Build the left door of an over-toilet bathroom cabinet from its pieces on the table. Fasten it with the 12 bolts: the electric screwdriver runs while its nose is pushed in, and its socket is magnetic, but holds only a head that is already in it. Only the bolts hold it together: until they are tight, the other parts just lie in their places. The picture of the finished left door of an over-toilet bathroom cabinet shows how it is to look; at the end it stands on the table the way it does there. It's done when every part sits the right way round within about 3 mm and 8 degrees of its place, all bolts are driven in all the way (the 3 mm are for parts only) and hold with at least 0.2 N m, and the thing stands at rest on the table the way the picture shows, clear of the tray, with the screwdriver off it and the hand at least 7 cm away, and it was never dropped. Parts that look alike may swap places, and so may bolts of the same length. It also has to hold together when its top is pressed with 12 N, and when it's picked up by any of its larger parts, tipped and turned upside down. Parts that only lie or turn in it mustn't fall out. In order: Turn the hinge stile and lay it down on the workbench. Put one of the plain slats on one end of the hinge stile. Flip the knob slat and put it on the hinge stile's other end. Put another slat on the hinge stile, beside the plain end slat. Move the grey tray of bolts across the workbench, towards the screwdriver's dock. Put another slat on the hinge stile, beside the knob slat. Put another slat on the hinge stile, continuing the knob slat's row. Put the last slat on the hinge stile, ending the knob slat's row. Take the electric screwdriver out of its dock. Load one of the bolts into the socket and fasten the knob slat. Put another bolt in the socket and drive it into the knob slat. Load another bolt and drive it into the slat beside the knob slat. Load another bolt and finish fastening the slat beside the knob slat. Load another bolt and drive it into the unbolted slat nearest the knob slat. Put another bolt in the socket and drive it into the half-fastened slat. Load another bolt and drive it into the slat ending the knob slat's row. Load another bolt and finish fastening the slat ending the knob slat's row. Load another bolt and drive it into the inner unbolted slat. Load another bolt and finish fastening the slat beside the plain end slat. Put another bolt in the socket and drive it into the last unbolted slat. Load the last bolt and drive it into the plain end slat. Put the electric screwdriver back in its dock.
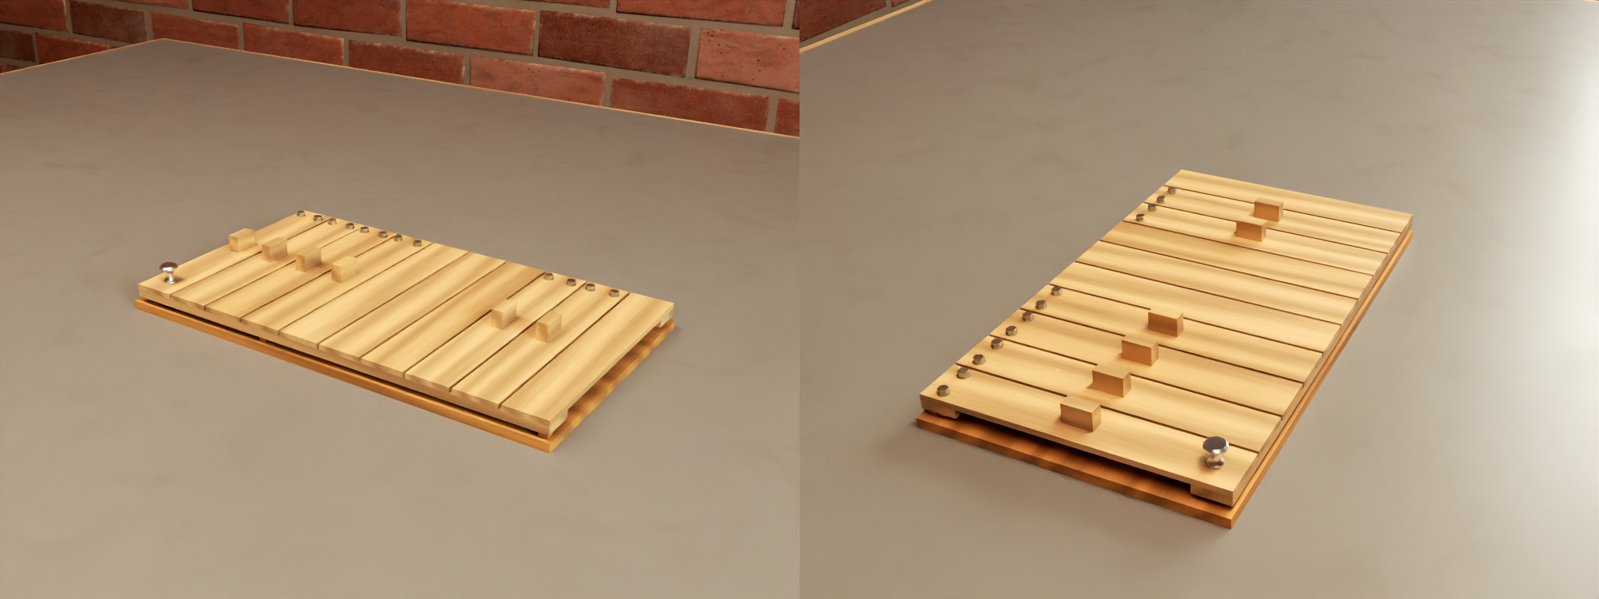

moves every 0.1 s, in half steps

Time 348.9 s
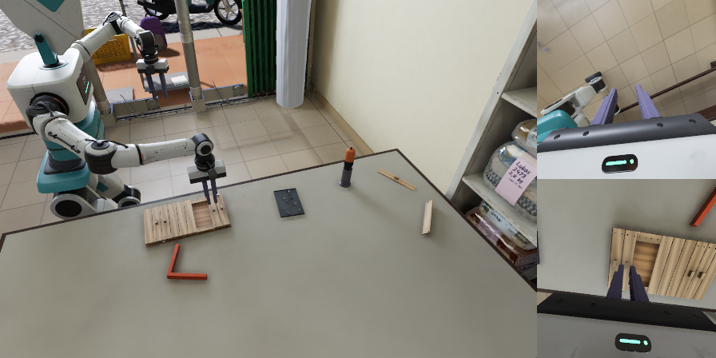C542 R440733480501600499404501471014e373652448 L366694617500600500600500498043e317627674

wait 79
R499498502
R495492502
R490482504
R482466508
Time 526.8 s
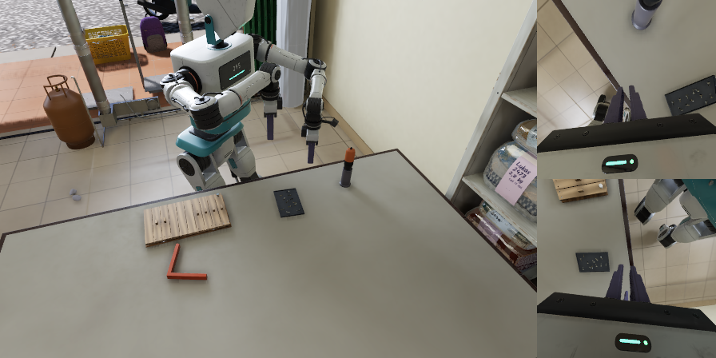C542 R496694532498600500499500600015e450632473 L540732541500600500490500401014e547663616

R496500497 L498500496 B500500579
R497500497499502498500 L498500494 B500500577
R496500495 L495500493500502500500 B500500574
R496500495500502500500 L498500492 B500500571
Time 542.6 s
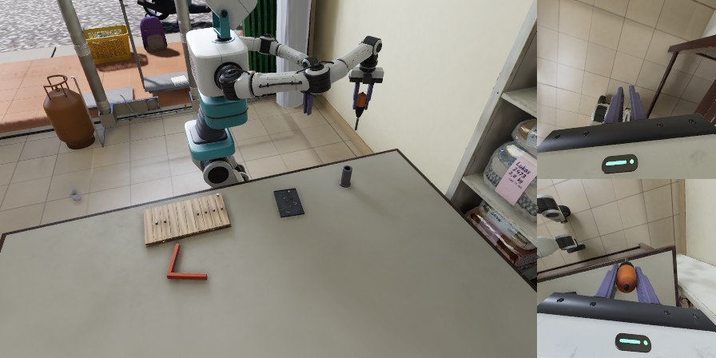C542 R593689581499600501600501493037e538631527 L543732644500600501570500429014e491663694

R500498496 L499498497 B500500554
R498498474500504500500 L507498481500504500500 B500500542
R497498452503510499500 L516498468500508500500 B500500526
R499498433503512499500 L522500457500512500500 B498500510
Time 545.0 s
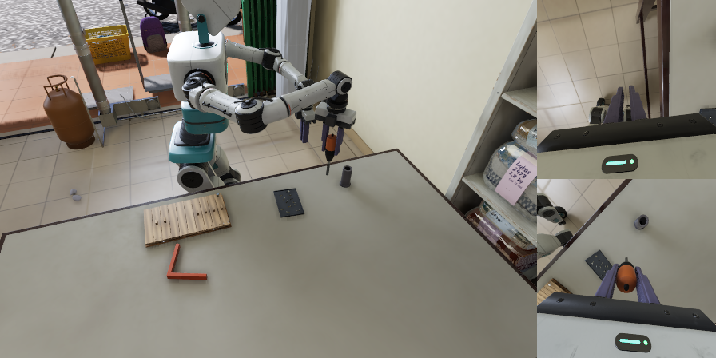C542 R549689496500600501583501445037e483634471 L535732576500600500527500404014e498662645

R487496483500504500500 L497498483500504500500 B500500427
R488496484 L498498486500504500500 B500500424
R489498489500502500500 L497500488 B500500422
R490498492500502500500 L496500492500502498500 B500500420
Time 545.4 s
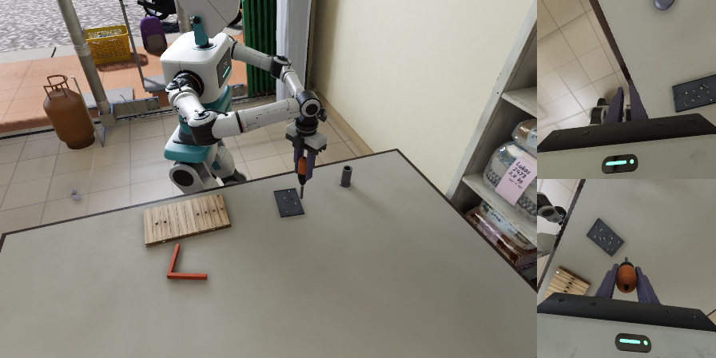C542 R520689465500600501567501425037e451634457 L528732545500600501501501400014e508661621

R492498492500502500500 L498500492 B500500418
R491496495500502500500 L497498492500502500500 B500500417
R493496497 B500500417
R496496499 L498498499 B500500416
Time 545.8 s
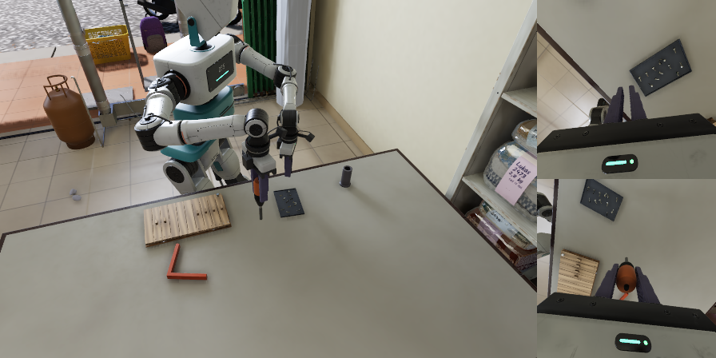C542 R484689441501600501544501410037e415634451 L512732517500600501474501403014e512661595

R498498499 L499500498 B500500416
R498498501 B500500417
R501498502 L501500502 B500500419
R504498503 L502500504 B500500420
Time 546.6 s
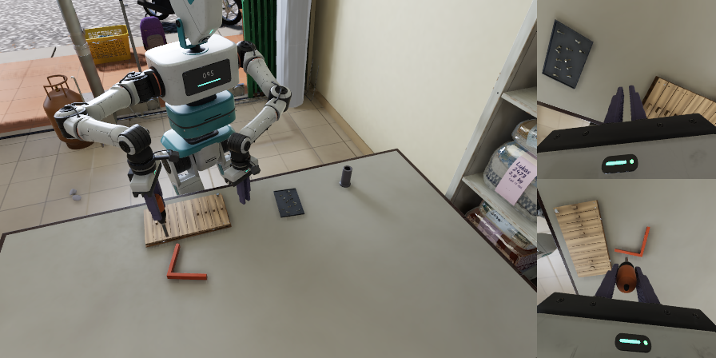C542 R409689426501600501498501400037e351634467 L469732480501600500433501426014e505661548

R516496501500498500500 L510500507500498500500 B500500434
R517496499500496500500 L512500505500496500500 B500500438
R520498498 L513500506500496500500 B500500442
R521498498499496502500e516490495 L514498505500496500500 B500500447
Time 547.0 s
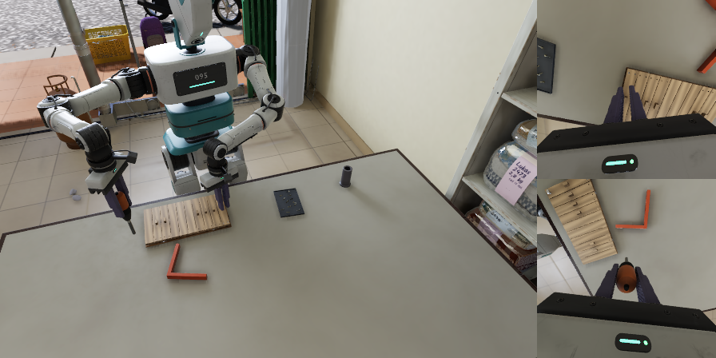C542 R382689429502600501482501402037e332634481 L450732472501600500422501438014e498661532

R523498498499496502500 L516498506500496500500 B500500452
R524496496500496500500 L517500506500496500500 B500500457
R524496493500496500500 L518500505500496500500 B500500462
R524498492500494500500 L520500506500496500500 B500500468
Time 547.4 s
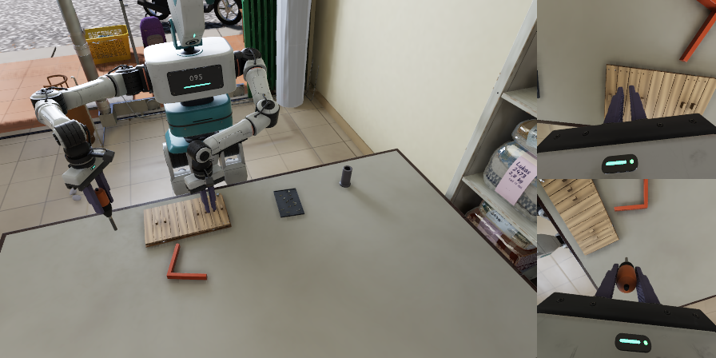C542 R369689433501600501473501404037e322632491 L440732470501600500416501445014e494662522

R528498493500494500500 L522500506499494502500 B500500474
R530496492500496500500 L522500505499494502500 B500500480
R530496491500496500500 L522500505500494500500 B500500486
R527498492500494500500 L522500505 B500500492
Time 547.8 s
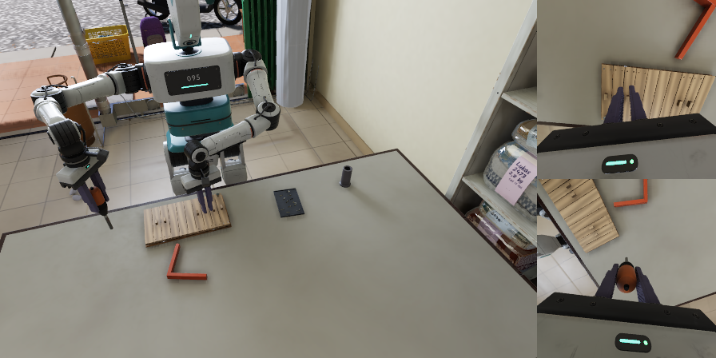C542 R365689434501600501471501404037e321632494 L437732469501600500415500447014e494662519

R529498492500494500500 L522500505502496501500
R527498491498496499500 L520500504502494501500
R519498495498496499500 L516500504
R510498497500498500500 L507500503500498500500
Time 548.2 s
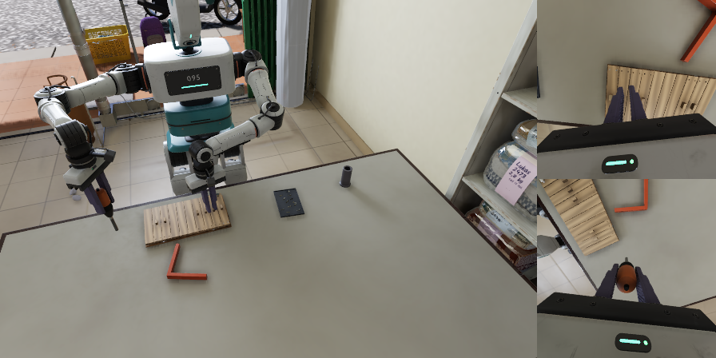C542 R370689432502600500474501403037e324632492 L441732470500600500417501445014e498662519

hold
R502498501 L502500501
hold
hold
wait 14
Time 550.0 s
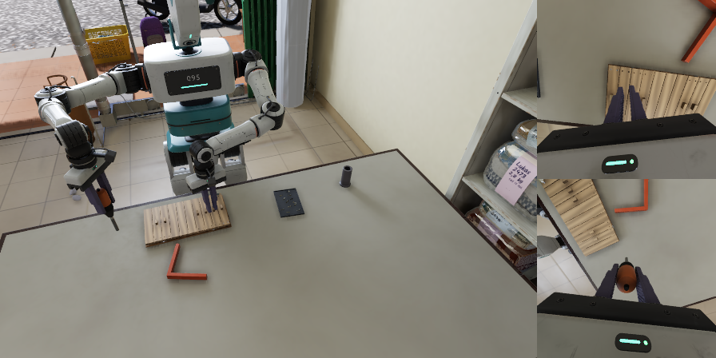C542 R370689432502600501474501403037e325632492 L441732470501600500417501444014e498662519

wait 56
L500500500500500500496
L507500503500504500500
L519500507500510500500
L539500516500520500500
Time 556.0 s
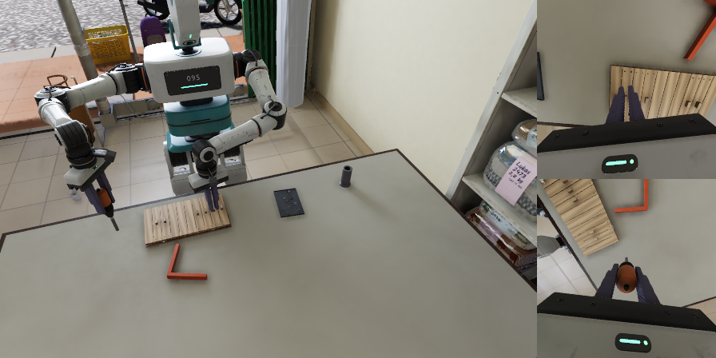C542 R370689432502600501474501403037e325632492 L444732471501600500414501449009e500662520

L557500525501532498500
L574502530503542499500
L589502531503548499500
L596500534503552499500
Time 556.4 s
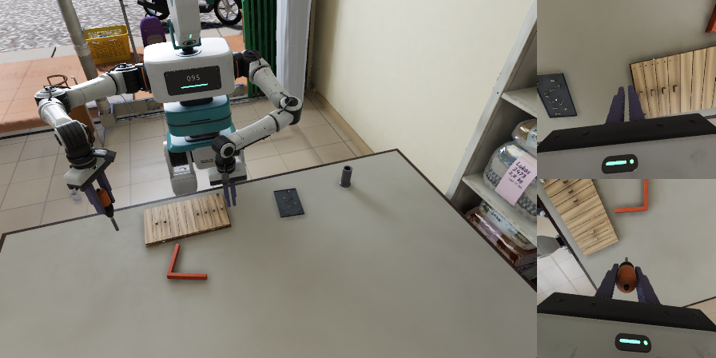C542 R370689432502600501474501403037e325632492 L461733478502600501402502480009e515661526

L595500536503552499500
L595500536503552499500
L594500535503554497500
L592500534503554497500
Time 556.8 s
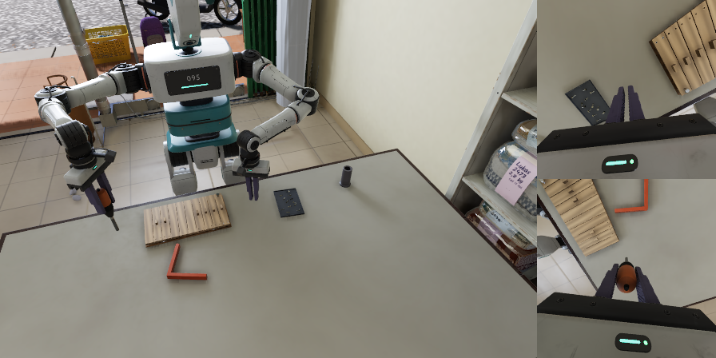C542 R370689432502600501474501403037e325632492 L482732486503600501402503521009e531659538

L590502534504554500500
L590502534504554500500
L590502534503552499500
L591502532503552499500
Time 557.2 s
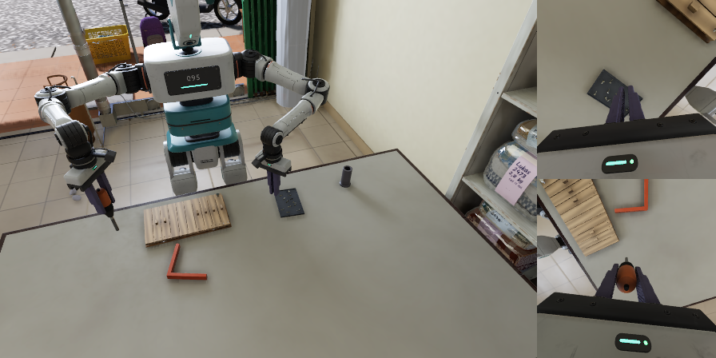C542 R370689432502600501474501403037e325632492 L500733492504600501416502553009e542656552

L593502531504554500500
L588500529504550500500
L576500526503542499500
L555500520503532499500
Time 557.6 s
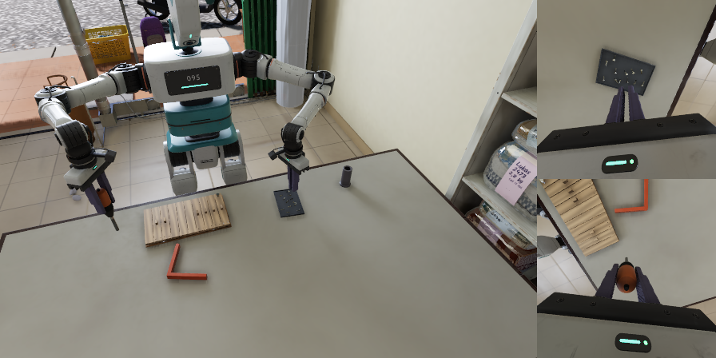C542 R370689432502600501474501403037e325632492 L520733499505600502443501582009e548654564

L535500514503520499500
L519500507501510498500
hold
hold
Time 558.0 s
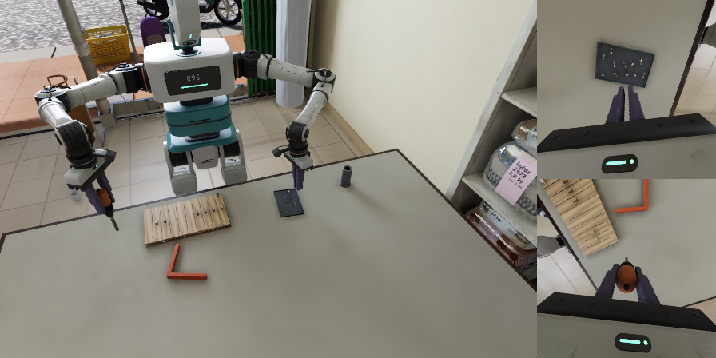C542 R370689432502600501474501403037e325632492 L524733500505600502449501586009e550653567

hold
L500500500
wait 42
L500500500500494500500
L499502497500484500500
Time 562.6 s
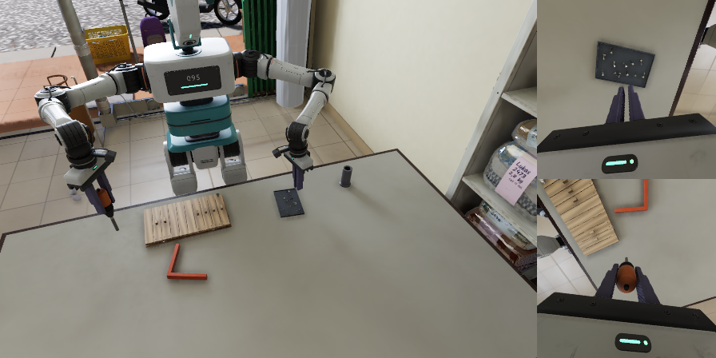C542 R370689432502600501474501403037e325632492 L524733500506600503447501585009e549653567

L497504497497468501500
L493504497497446501500e499498497
L491506496497428501500
L487508495496414500500
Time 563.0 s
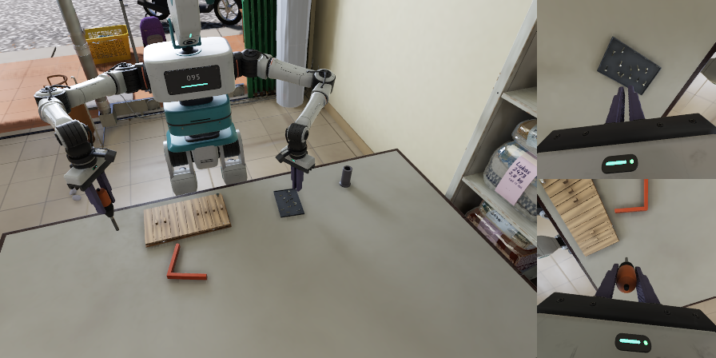C542 R370689432502600501474501403037e325631492 L522734500504600503424501565009e549654566

L485510494496406500500
L482508491496404500500
L483508489497404503500
L484506487497404503500e496504490
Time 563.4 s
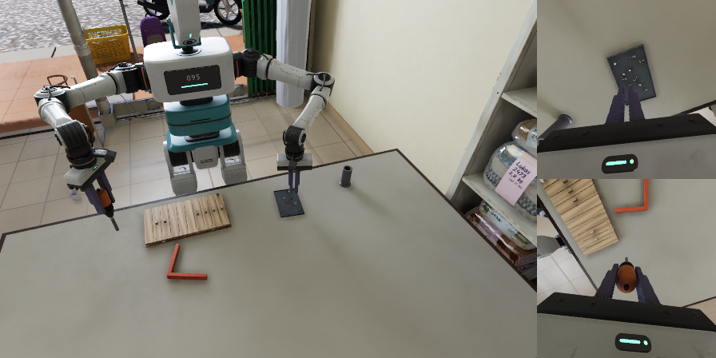C542 R370689432502600501474501403037e325632492 L519736498502600502400502500009e548656565

L484506485497404501500
L485506483499404502500
L487508484499404504500
L488506482499404504500
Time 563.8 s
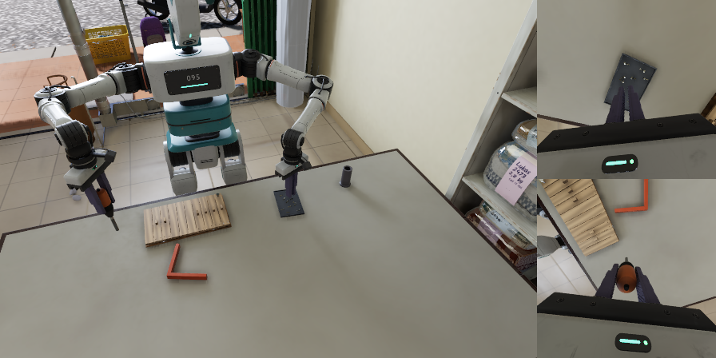C542 R370689432502600501474501403037e325632492 L516738494498600501433499426009e547658562

L488508482500404504500
L488508480501406503500
L491508479501408503500e491504484
L493506480501412503500
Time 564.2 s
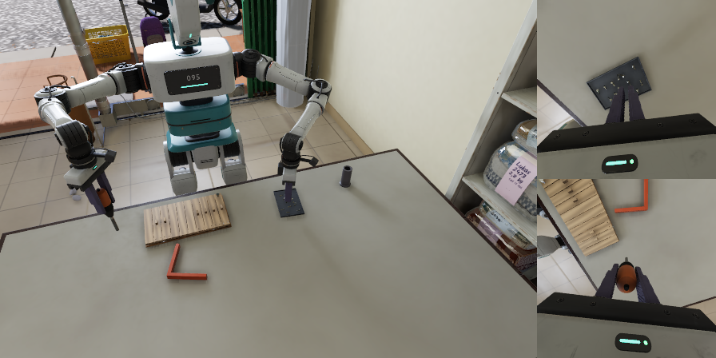C542 R370689432502600501474501403037e325632492 L513739490496600499498499400009e545660559

L497506481501424503500
L499510487501444503500
L501508492499466502500
L499504497499484502500
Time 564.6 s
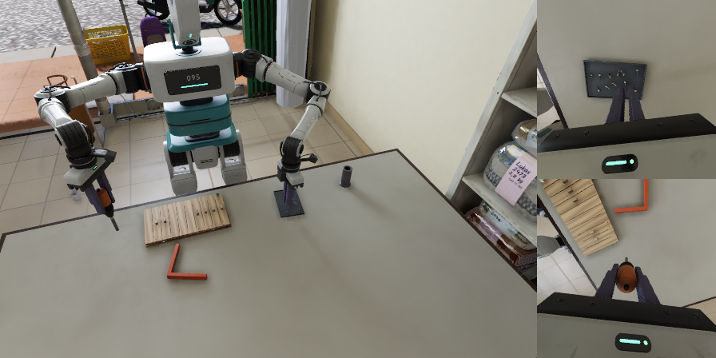C542 R370689432502600501474501403037e325632492 L513741487495600498541500409009e543662557

L500502500
hold
hold
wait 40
L499506502
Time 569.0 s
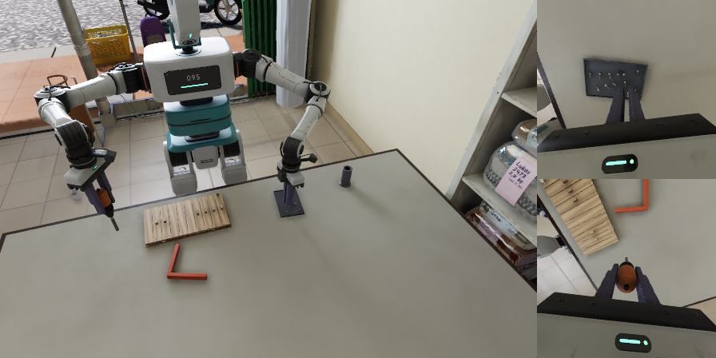C542 R370689432502600501474501403037e325632492 L513741487494600498543500410009e543662557

L499512502499502502500
L499518504499504504500
L499522504498504506500
L499522502
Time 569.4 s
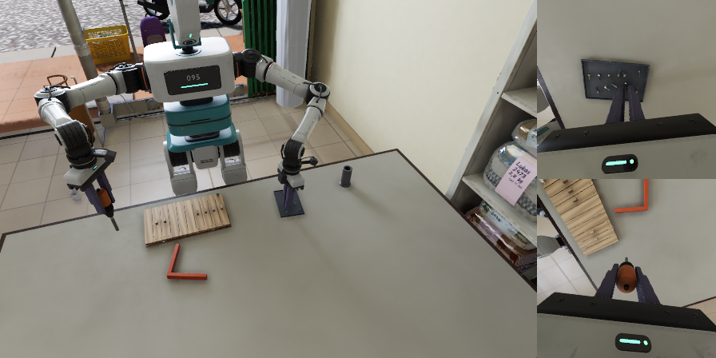C542 R370689432502600501474501403037e325632492 L512745487492600497541501409009e544664558

L500518500
L499512502
L500508500
L500504500
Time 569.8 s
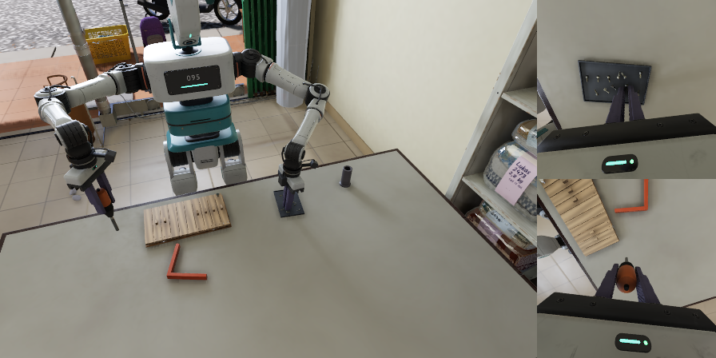C542 R370689432502600501474501403037e325632492 L512748487491600497541501409009e543665558

hold
L500504500500500500491
hold
hold
hold
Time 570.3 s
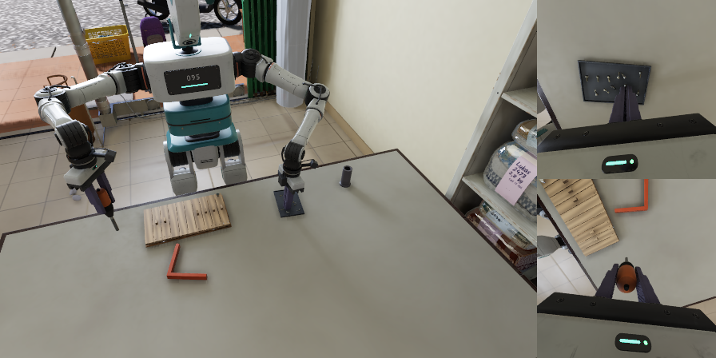C542 R370689432502600501474501403037e325632492 L512748487492600497541500409002e543665558

hold
hold
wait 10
R504498501500496500500 L499502502
R507498503500486500500 L500496500
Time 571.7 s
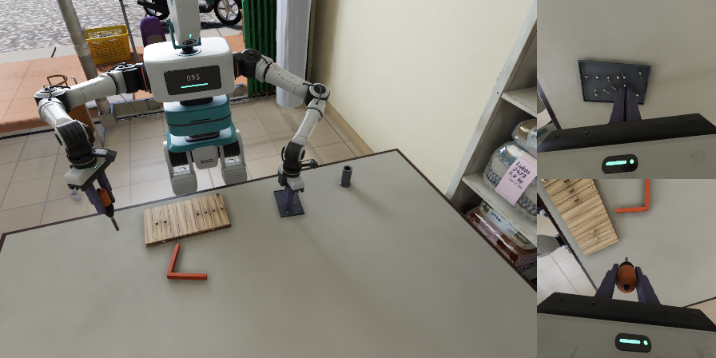C542 R370689432502600501475501403037e325632492 L512748487492600497541500409002e543665558

R514500508500470500500 L500486500
R523500511500452500500 L501472498
R532498517500434500500 L497466501497504501500
R539498520500418500500 L491464501496512505500
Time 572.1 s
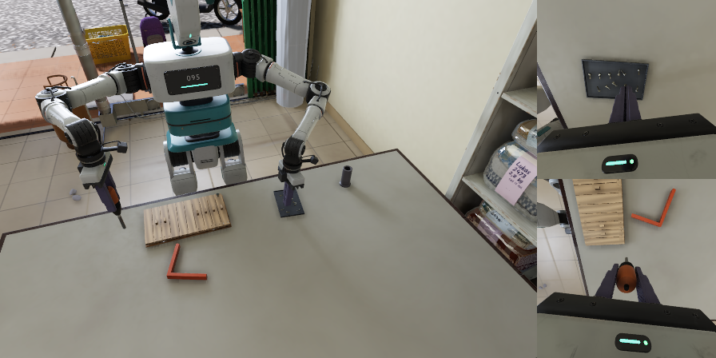C542 R376689436501600501518501402037e326632491 L512742487491599496538500408002e544663559

R542500523500410500500 L482464502493526508500
R544500524500408500500 L470470501485542511500
R543500526501408498500 L459478501479556515500
R543500526501408498500 L452486500472566517500
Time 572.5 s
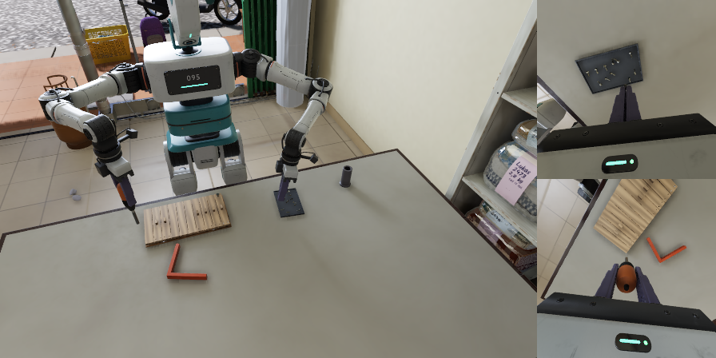C542 R386690441500600502578501437037e329633490 L505736487479597488504489401002e547661563

R542500523500408500500 L448492501465572516500
R543500522500408500500 L448494501462574515500
R543500522501408498500 L451494500458572513500
R542502523499408497500e517498494 L451496500454570512500e509506532
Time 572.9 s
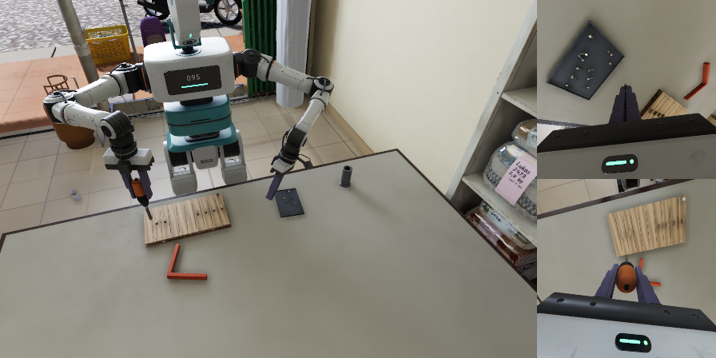C542 R395690446500600502600500503037e333634488 L493735487459588477456459420002e549663571

R542504523498408499500 L451496500449568510500
R542502523500408500500 L451496498446566506500
R542500523500408500500 L452498496443564503500
R542502523500408500500 L453500494439560502500
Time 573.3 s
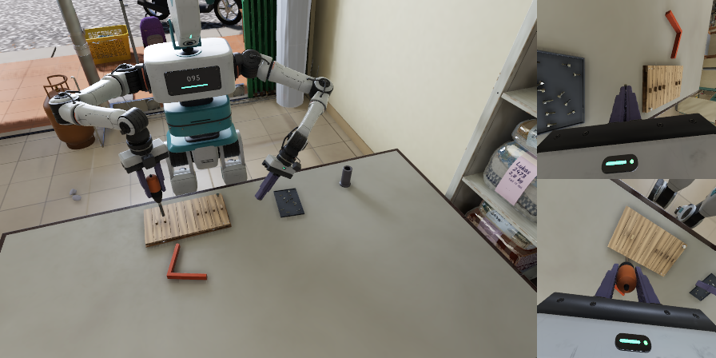C542 R404691451499600500574501567037e338634486 L482734486442575468430434473002e549667576

R542500523500408500500 L451500493435556502500
R542498523501408498500 L450502491432554499500
R542498523501408498500 L451502489430550498500
R544502524500408500500 L451500487427546494500
